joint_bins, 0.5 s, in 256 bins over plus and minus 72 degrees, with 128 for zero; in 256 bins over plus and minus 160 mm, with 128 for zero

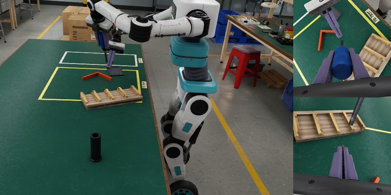R joints 53 43 -70 94 -80 46 -61, 488 -33 112, 12 77 -63, 99 -4 14, 2. L joints 89 35 -77 84 -71 85 -67, 505 81 280, -8 -45 -89, -90 42 -13, 35. Torso joints 387. Base. Camera 314 1519 724, -4 -89 -46, -100 0 7

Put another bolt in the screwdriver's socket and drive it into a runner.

124 127 130 128 133 121 141 0 128 128 128 128 128 128 128 0 128 128 128 128
